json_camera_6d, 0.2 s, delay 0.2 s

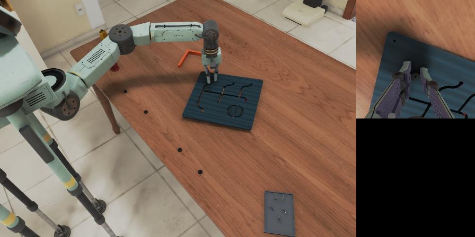R 158 -192 1420, 11 67 73, 99 -8 -7, 17. Base. Camera 1014, -11 -64 -76
{"arm": {"position": [0.158, -0.192, 1.420], "rotation": [-0.018, -0.735, 0.677, 0.994, -0.085, -0.065], "gripper": 0.017}, "base": [0.000, 0.000, 0.000]}

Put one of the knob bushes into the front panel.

{"arm": {"position": [0.158, -0.189, 1.423], "rotation": [-0.018, -0.735, 0.677, 0.994, -0.085, -0.065], "gripper": 0.000}, "base": [0.000, 0.000, 0.000]}
